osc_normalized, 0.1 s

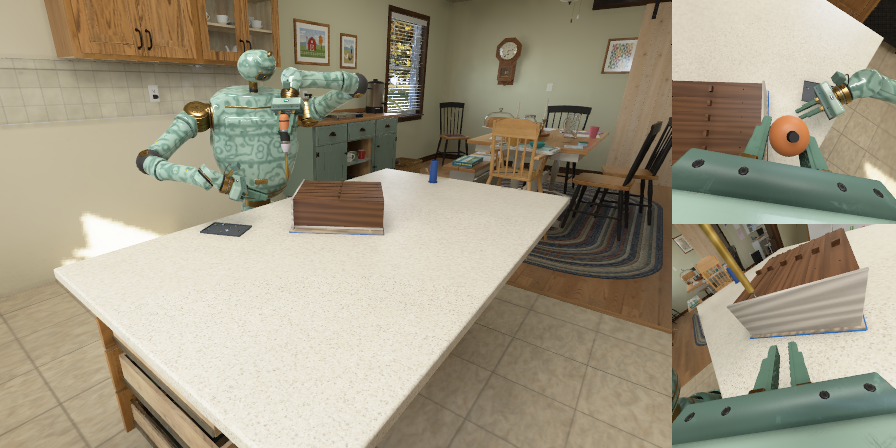R 523 -55 856, 0 92 -40, 98 -8 -18, 14. L 500 39 1081, 46 -29 -84, -59 -81 -4, 35. Base. Camera 1854 -268 1240, -88 33 -35, 35 94 0

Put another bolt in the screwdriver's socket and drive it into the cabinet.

[0.052, -0.114, -0.033, -0.208, 0.124, -0.093, 0.75, -0.009, 0.090, -0.002, 0.012, -0.018, 0.220, 1.00, 0.000, 0.000, 0.000]
